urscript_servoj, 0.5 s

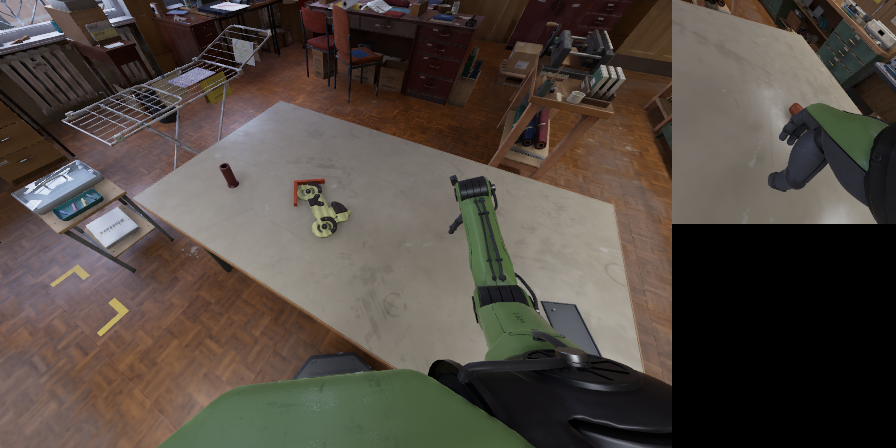R joints 24 31 78 -100 80, 508 -463 824, 1 15 -99, -4 -99 -15, 54, tips 15 12 124, 24 81 125, 6 81 125, -10 40 66. Torso joints 701. Base. Head -5 54. Camera 123 -7 1446, 59 -5 -81, -9 -100 0
servoj([0.4269, 0.5367, 1.3579, -1.7478, 1.3903])
rq_move(113)
set_thumb([0.015, 0.012, 0.124])
set_index([0.024, 0.081, 0.125])
set_middle([0.006, 0.081, 0.125])
set_ring([-0.010, 0.040, 0.066])
set_torso([0.701])
set_base([0.000, 0.000, 0.0000])
set_head([-0.0862, 0.9407])

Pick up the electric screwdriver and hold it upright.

servoj([0.3801, 0.6979, 1.2681, -1.7201, 1.4999])
rq_move(112)
set_index([0.024, 0.081, 0.126])
set_middle([0.006, 0.082, 0.125])
set_base([0.000, 0.000, 0.0005])
